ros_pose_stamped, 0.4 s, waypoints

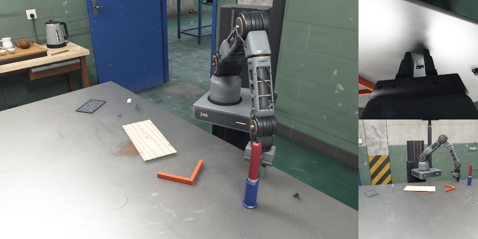R 383 260 774, 0 -1 -100, -6 100 -1, 26. Base. Camera 1324 462 1477, -77 -43 -47, -48 88 -2
pose: {position: {x: 0.3827, y: 0.2598, z: 0.7741}, orientation: {x: 0.030, y: -1.000, z: 0.004, w: 0.002}}
gripper: {position: 0.0256}
base: {forward: 0.0000, left: 0.0000, turn_left: 0.000}

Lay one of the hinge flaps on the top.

pose: {position: {x: 0.3824, y: 0.2598, z: 0.7708}, orientation: {x: 0.030, y: -1.000, z: 0.004, w: 0.002}}
